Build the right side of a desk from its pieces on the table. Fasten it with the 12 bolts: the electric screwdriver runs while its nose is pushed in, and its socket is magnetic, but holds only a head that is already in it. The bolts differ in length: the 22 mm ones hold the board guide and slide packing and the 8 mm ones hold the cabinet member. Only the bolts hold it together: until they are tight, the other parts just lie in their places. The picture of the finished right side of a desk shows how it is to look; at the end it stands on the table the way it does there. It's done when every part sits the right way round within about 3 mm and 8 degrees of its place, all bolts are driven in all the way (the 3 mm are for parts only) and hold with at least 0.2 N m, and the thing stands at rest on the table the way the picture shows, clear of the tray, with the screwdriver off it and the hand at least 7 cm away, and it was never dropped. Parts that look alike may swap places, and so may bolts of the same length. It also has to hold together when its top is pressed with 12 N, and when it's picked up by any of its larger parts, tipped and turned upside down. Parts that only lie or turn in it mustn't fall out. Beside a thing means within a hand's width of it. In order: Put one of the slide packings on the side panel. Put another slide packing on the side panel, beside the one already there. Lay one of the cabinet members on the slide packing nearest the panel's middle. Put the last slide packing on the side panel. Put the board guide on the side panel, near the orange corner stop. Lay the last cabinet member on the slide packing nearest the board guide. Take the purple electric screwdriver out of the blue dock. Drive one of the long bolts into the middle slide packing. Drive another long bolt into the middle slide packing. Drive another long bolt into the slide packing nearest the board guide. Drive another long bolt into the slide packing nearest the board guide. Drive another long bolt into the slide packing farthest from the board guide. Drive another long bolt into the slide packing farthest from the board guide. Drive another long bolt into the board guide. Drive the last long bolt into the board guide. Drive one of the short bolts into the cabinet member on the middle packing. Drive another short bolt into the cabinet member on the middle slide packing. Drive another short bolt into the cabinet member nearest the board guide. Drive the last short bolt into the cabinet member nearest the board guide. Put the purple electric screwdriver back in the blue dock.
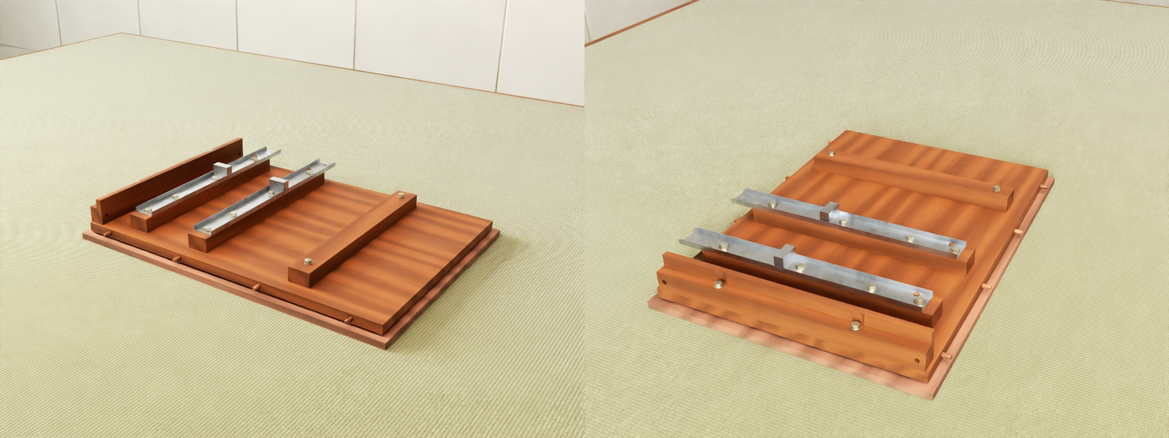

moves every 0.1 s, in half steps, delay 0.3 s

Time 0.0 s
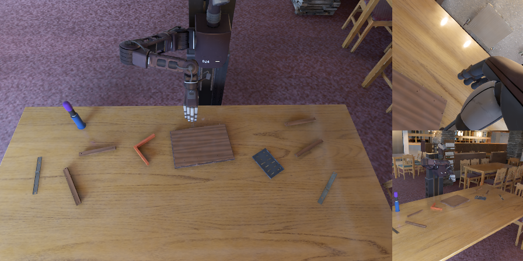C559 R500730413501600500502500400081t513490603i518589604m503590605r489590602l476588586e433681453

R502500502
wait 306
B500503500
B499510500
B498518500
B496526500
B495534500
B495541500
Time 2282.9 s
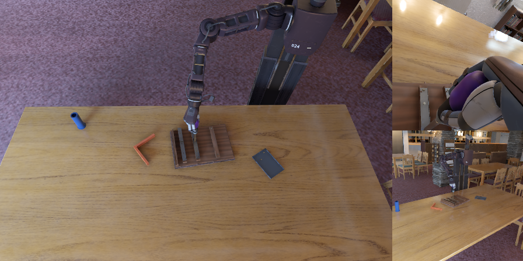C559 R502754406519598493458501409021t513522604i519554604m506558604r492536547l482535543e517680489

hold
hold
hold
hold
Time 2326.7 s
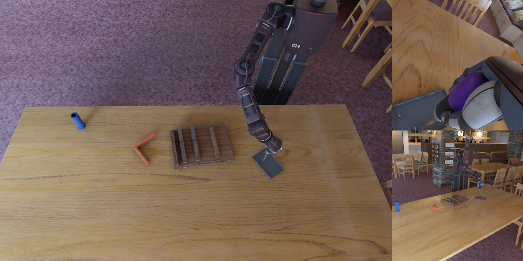C559 R591758382503599515594502465023t512521605i519556605m505558605r491536547l482535542e554695443

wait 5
Rt502516496
Rm500491497
hold
Rt501516495
hold
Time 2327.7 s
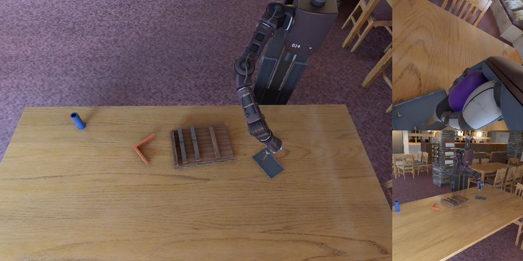C559 R591758382503599515594502465023t512521605i519556605m505558605r491536547l482535542e554695443

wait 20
Rt501515496
hold
hold
hold
hold
hold
hold
hold
hold
hold
hold
hold
hold
hold
R500498504
R498498506
R496500508m500491496
R496500510
R496500510
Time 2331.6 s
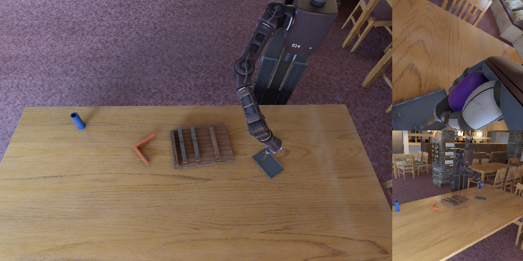C559 R591758382503599515594502465023t513521604i519556605m505557605r491536547l482535542e553695444

R496500510
R498502506
R500502504
R502502502
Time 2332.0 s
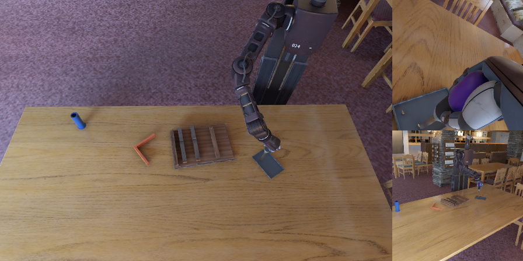C559 R590759384503599515594502465023t513521605i519556605m505557604r491536547l482535542e551695445

R502502502
R502502502
hold
R502500502
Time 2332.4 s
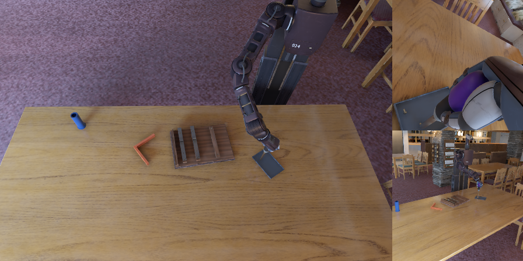C559 R589760384503599515594502465023t513521605i519556605m505557604r491536547l482535542e551696445

R502502502
hold
R504502502
hold
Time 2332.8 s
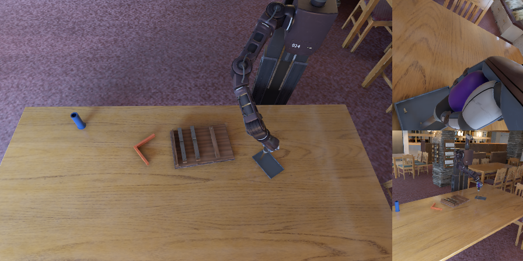C559 R589760384503599515594502465023t513521605i519556605m505557604r491536547l482535542e552696445

R502502502
R502496502
hold
hold
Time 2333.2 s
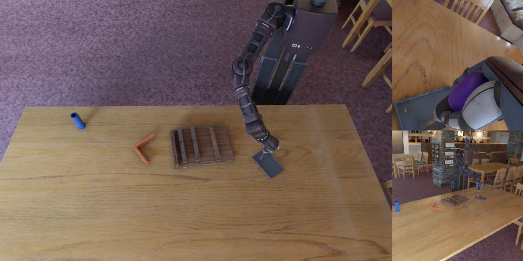C559 R589761384503599515594502465023t513521605i519556605m505557604r491536547l482535542e552696445

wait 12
R502498502
hold
hold
hold
hold
R502500502
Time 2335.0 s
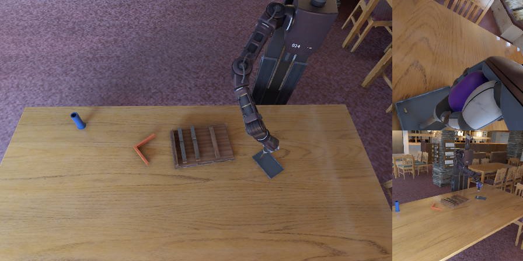C559 R589761384503599515594502465023t513521605i519556605m505557604r491536547l482535542e552696445

hold
R502496502m500492497
hold
hold
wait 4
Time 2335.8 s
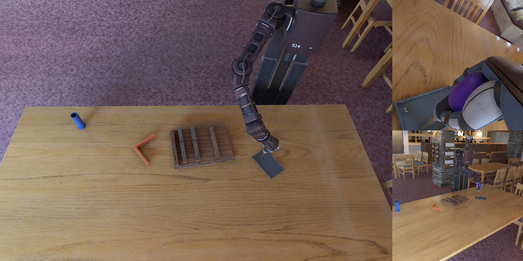C559 R589761384503599515594502465023t513521605i519556605m505557604r491536547l482535542e552696445

hold
R508498498500508500500
R518498494500522500500
R526498492500534500500
R526498490500538500500
R524498490500538500500
R524498490500538500500
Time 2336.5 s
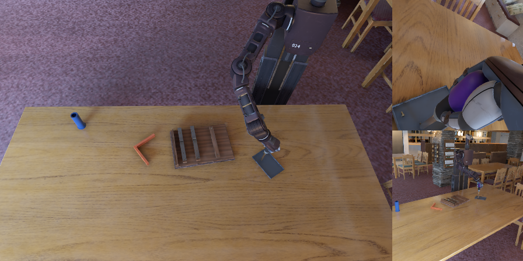C559 R592761383505599515589502454023t513521605i519556605m505557604r491536547l482535542e551696446

R526498494498538500500
R526498494498538500500e496474494
R526498492500538500500
R526498490500538500500
